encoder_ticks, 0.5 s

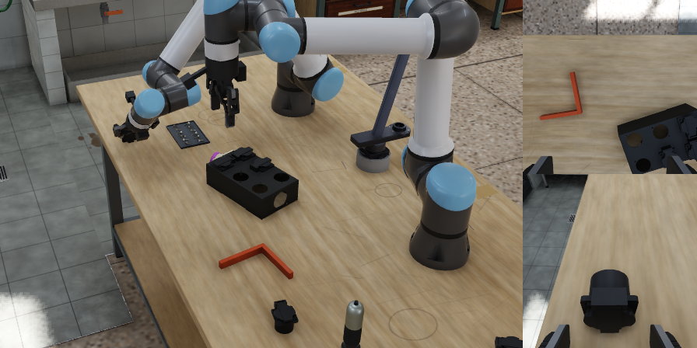R joints 8 33 105 133 135 -82, 634 -379 812, 3 -71 -70, -100 -4 0, 64. L joints 15 6 81 87 90 15, 541 148 1124, 0 0 -100, 0 -100 0, 85. Camera 1084 1538 1946, -35 -76 -55, -91 41 2
2138,2419,3248,3556,3590,1111,64,2224,2116,2972,3041,3072,2224,85

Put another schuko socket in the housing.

2120,2439,3262,3608,3592,1084,64,2224,2117,2972,3041,3072,2224,85
